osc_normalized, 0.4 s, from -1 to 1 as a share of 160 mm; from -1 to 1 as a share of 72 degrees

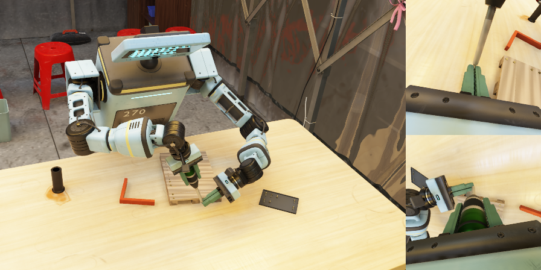R 570 11 192, 1 38 -93, 0 -93 -38, 38. L 570 74 64, 0 -86 -51, -100 0 0, 2. Base. Camera 1657 -544 1150, -74 40 -54, 42 90 9

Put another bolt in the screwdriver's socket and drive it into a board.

[-0.003, -0.006, -0.007, 0.001, -0.051, 0.125, 0.99, 0.000, 0.000, 0.000, 0.000, 0.000, 0.000, 1.00, 0.000, 0.000, 0.000]
